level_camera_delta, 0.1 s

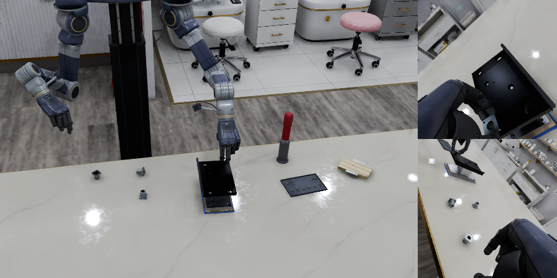R -511 986 1475, 14 98 -11, 77 -18 -61, 18, tips 15 24 125, 15 70 125, 6 44 74, -10 40 66, -21 39 59. L 75 1040 1387, 0 100 -2, -15 2 99, 22, tips 15 -27 124, 23 -64 125, 6 -64 125, -10 -43 56, -22 -42 51. Base. Camera 1149, 1 57 82, 100 -2 0

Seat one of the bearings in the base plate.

R500500500t500500500i501500500m500500500r500500500l500500500 L500500499500500500485t502481495i499508498m500506498r500500500l500500500 B500500500
